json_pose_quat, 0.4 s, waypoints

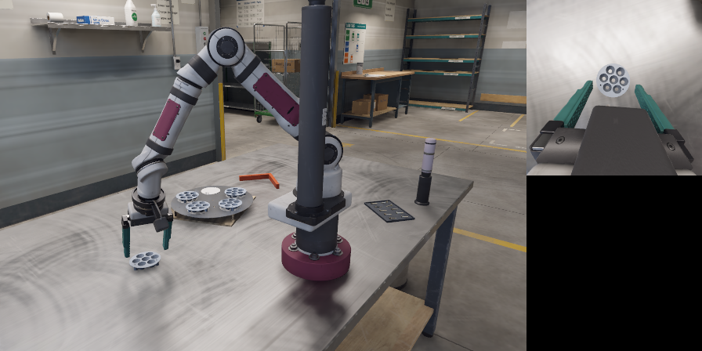R 303 280 51, 34 -7 -94, -36 -93 -6, 80. Camera -424 704 510, 61 -72 -33, -77 -64 -1
{"arm": {"position": [0.303, 0.280, 0.051], "rotation": [0.005, 0.966, -0.187, 0.176], "gripper": 0.080}}

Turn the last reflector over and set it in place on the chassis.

{"arm": {"position": [0.315, 0.280, 0.049], "rotation": [-0.001, 0.969, -0.246, 0.035]}}
